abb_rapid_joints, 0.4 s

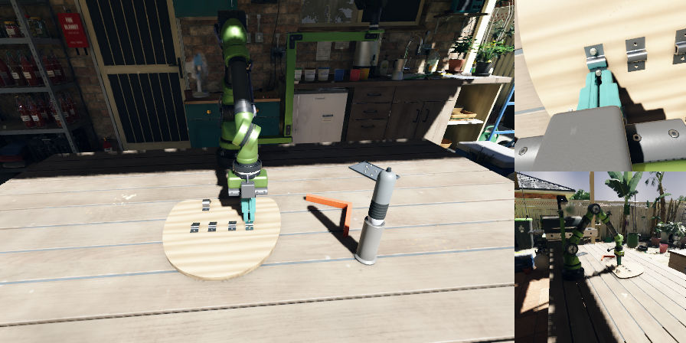R joints -5 30 1 111 -12 41 -2, 404 36 28, 5 -1 -100, -3 -100 1, 6. Camera 906 29 422, -88 5 -47, 7 100 -2
MoveAbsJ [-4.9,30.0,0.5,111.4,-12.3,41.5,-2.3], vmax, fine, tool0;
g_MoveTo 6.1;

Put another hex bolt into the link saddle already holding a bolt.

MoveAbsJ [-4.9,30.0,0.6,111.4,-12.3,41.5,-2.3], vmax, fine, tool0;
g_MoveTo 26.0;
